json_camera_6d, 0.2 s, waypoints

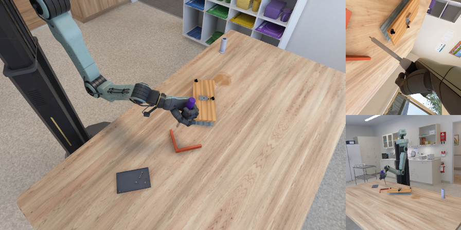R 96 40 918, 62 75 -22, 72 -43 54, 0, tips 44 76 123, 27 49 77, 7 48 77, -13 45 71. Base. Camera 945, 0 -63 -78
{"arm": {"position": [0.096, 0.040, 0.918], "rotation": [-0.313, 0.498, 0.809, 0.719, -0.433, 0.544], "gripper": 0.000, "thumb": [0.044, 0.076, 0.123], "index": [0.027, 0.049, 0.077], "middle": [0.007, 0.048, 0.077], "ring": [-0.013, 0.045, 0.071]}, "base": [0.000, 0.000, 0.000]}

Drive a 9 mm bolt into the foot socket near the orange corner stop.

{"arm": {"position": [0.120, 0.002, 0.925], "rotation": [-0.212, 0.550, 0.808, 0.677, -0.514, 0.527], "gripper": 0.000, "thumb": [0.044, 0.077, 0.123], "index": [0.027, 0.056, 0.070], "middle": [0.007, 0.056, 0.072], "ring": [-0.014, 0.046, 0.068]}, "base": [0.000, 0.000, 0.000]}
